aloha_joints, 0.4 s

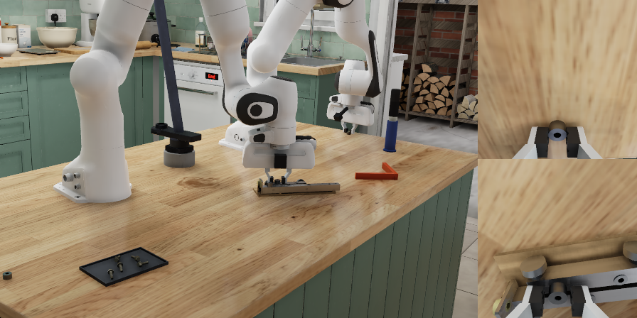R joints 35 23 8 140 -11 17 103, 394 -22 801, 0 0 -100, 76 65 0, 24. L joints -39 30 -27 139 45 19 -19, 196 799 778, 0 -1 -100, -100 6 0, 16. Camera 1260 -1361 1295, -58 77 -27, 79 61 3
[-0.675, 0.530, -0.469, 2.423, 0.781, 0.330, -0.337, 0.20, 0.611, 0.406, 0.145, 2.451, -0.196, 0.294, 1.804, 0.30]

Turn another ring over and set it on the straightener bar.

[-0.636, 0.484, -0.512, 2.449, 0.740, 0.350, -0.306, 0.15, 0.598, 0.367, 0.163, 2.460, -0.180, 0.325, 1.789, 0.30]
